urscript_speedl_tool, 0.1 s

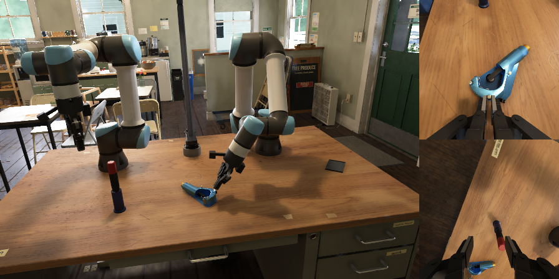R -441 329 866, 0 100 0, -53 0 85, 54. L 10 583 1002, -51 86 -5, -5 3 100, 6. Camera 659, -2 37 93, 100 4 0

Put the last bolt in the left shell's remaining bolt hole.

speedl(in_tool([0.000, 0.000, 0.000, 0.00, 0.00, 0.00]), a=5) # right
rq_move(94) # right
speedl(in_tool([-0.011, 0.003, 0.013, 0.19, -0.01, 0.12]), a=5) # left
rq_move(255) # left
